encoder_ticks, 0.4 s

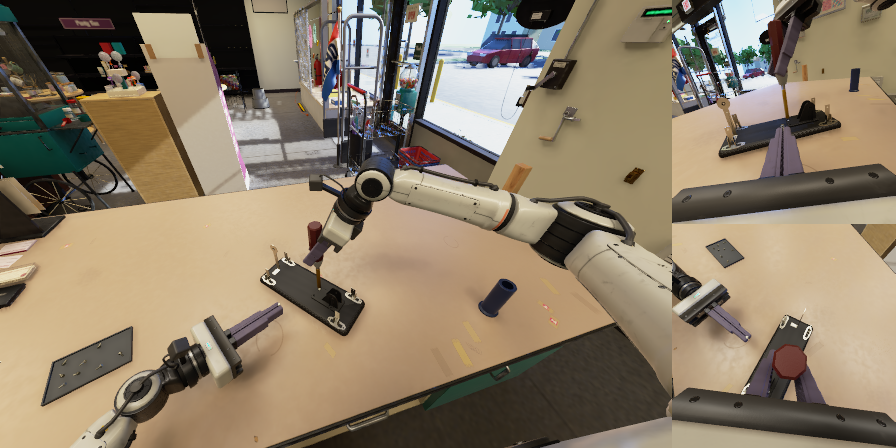R joints 74 38 -74 99 80 -67 -3, 532 -58 163, 24 44 -87, 88 -48 0, 30. L joints 3 37 -33 101 -68 26 -83, 467 49 59, 51 -84 -19, -85 -52 0, 2. Torso joints 353. Base. Head -14 40. Camera 153 -21 572, 75 -19 -64, -25 -97 0
2892,2479,1201,3175,2960,1282,2015,30,2087,2468,1669,3194,1277,2339,1098,2,353,0,0,2048,1885,2499

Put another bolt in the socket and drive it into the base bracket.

2933,2471,1226,3186,2989,1233,2038,0,2086,2468,1670,3194,1278,2340,1097,0,353,0,0,2048,1885,2499
